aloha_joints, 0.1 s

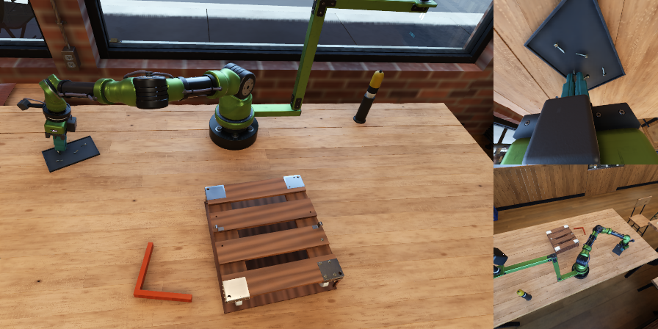R joints 45 70 -69 83 55 72 125, 60 -550 20, 1 -24 -97, 100 2 0, 6. Camera 837 -120 778, -66 14 -74, 12 99 8
[0.787, 1.221, -1.201, 1.450, 0.956, 1.250, 2.174, 0.06]

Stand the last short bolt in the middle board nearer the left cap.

[0.778, 1.208, -1.203, 1.460, 0.951, 1.250, 2.161, 0.00]
